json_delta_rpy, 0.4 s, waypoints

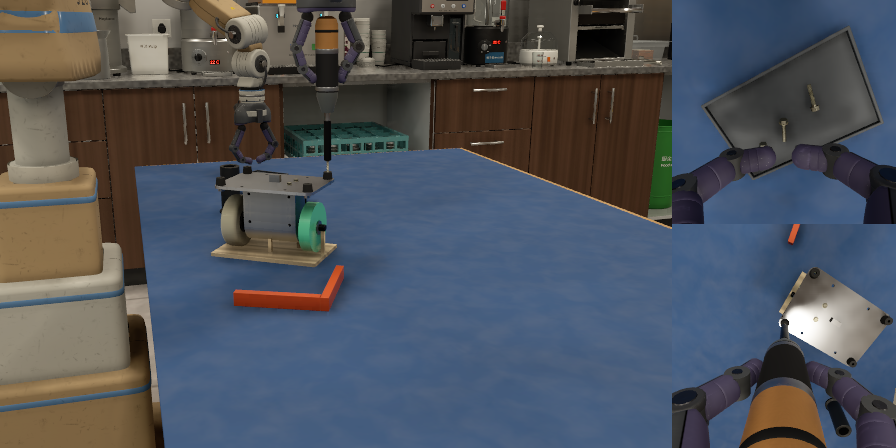R 476 -333 1051, 1 0 -100, -99 12 -1, 30, tips 0 -23 146, 0 23 146. L 450 219 802, 0 -1 -100, 95 32 0, 11, tips 0 14 130, 0 -14 130. Base. Camera 157 -1473 1139, 27 92 -27, 96 -28 0

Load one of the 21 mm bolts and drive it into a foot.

{"right": {"position": {"x": 0.0, "y": -0.3, "z": -2.9}, "rotation": {"roll": -0.1, "pitch": 0.0, "yaw": 0.0}, "grip": 0.12, "thumb": {"thumb_x": 0.0, "thumb_y": 24.5, "thumb_z": -10.0}, "index": {"index_x": 0.0, "index_y": -33.9, "index_z": -16.9}}, "left": {"position": {"x": -0.1, "y": 0.0, "z": 0.1}, "thumb": {"thumb_x": 0.0, "thumb_y": 0.4, "thumb_z": 0.0}, "index": {"index_x": 0.0, "index_y": -0.1, "index_z": 0.7}}}
